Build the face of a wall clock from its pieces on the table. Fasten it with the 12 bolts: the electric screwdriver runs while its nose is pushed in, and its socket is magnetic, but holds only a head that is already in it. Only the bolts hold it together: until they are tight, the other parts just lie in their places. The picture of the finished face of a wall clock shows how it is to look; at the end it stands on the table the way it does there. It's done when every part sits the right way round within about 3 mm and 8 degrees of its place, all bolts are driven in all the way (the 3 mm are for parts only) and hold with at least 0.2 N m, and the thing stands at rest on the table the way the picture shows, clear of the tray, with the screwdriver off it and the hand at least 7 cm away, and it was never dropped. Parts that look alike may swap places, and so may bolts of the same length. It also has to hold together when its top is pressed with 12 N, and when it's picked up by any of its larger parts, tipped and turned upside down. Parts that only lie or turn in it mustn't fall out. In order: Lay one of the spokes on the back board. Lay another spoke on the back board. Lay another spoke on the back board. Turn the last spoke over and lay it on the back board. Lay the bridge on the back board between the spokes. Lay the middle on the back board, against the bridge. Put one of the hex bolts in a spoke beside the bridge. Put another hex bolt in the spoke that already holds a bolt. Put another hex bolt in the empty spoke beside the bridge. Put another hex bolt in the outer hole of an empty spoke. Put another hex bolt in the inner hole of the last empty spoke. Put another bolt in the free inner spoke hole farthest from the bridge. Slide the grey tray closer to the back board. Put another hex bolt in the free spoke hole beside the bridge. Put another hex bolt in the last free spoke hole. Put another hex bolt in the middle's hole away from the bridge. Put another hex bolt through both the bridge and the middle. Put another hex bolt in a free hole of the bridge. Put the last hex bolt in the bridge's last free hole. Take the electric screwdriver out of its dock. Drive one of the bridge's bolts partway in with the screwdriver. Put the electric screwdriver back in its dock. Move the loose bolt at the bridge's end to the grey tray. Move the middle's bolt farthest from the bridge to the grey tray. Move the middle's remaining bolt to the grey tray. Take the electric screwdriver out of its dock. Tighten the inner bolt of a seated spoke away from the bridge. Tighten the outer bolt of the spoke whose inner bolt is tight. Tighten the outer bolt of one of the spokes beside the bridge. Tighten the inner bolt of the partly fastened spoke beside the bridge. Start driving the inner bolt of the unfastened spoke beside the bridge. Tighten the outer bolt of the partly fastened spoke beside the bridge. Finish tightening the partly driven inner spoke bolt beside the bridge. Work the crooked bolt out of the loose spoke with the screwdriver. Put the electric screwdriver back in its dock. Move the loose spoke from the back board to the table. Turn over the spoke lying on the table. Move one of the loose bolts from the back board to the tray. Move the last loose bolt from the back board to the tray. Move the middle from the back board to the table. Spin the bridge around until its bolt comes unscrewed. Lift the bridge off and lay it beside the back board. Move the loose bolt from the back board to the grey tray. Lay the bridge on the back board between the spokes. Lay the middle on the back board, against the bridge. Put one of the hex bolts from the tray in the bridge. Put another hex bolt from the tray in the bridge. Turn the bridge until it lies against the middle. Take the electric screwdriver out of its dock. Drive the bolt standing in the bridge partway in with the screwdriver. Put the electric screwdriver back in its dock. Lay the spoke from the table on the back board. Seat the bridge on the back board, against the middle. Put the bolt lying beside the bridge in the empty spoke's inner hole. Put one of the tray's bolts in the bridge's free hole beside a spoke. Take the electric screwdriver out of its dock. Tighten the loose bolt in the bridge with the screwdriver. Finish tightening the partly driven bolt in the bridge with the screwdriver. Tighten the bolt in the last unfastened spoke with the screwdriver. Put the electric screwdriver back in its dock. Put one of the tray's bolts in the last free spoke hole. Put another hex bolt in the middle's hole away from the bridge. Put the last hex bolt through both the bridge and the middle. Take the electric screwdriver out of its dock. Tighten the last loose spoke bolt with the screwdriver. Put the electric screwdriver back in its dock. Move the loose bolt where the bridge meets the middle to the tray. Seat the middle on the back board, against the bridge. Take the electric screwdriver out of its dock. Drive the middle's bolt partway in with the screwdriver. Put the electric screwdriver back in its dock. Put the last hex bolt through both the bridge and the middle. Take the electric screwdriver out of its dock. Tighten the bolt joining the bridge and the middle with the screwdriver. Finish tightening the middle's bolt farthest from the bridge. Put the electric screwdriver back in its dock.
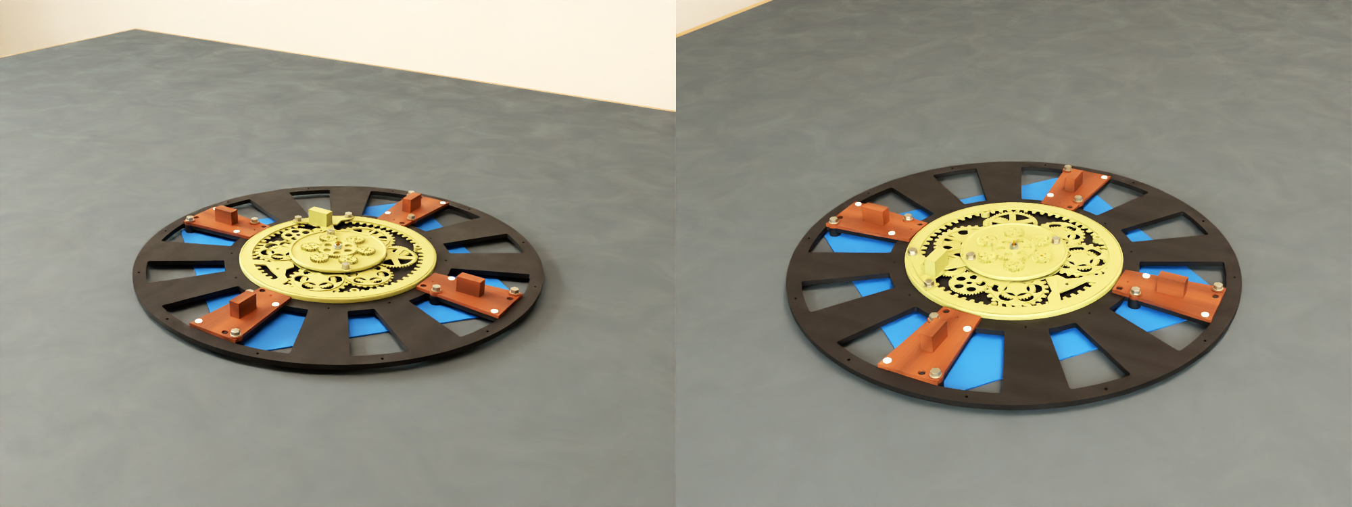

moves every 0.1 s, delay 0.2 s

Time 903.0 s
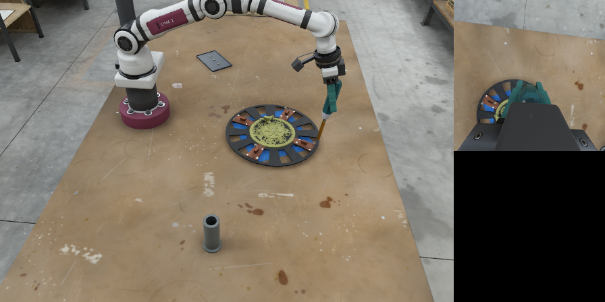C543 R580658467529596496494498400028

R469499506502466497500
R472502505502470497500
R480502504501478498500
R488501503500487499500
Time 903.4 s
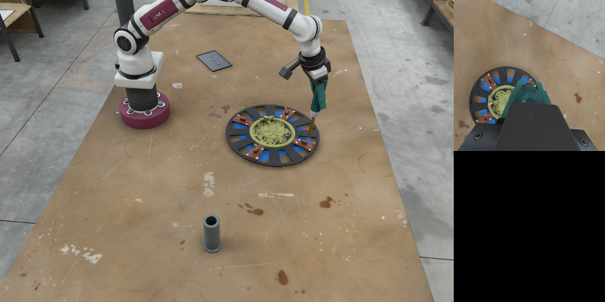C543 R570657469533594511533499406028

R495501501500494500500
hold
hold
hold
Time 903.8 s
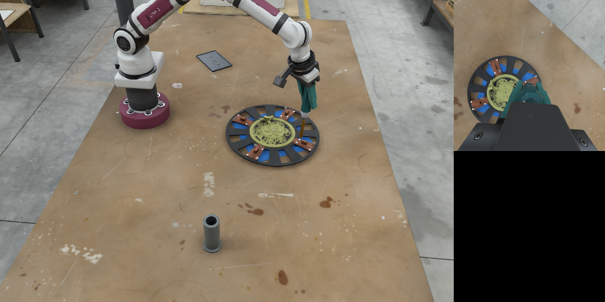C543 R564658470532593519553499415028

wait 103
R498500499
R495501498
R494502497
R494503497
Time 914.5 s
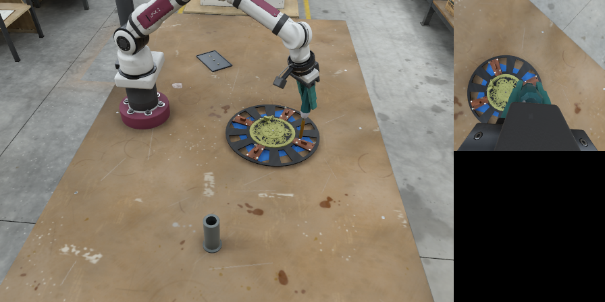C543 R564658470531593519553499415028

R495503497
R497503498
R498502499
hold
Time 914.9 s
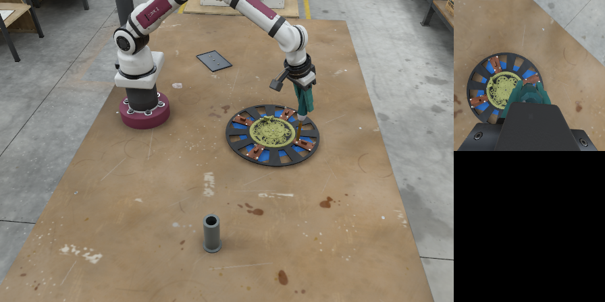C543 R562659469532593519553499415028

hold
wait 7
R499499500499499499500
R498499501499499498500
hold
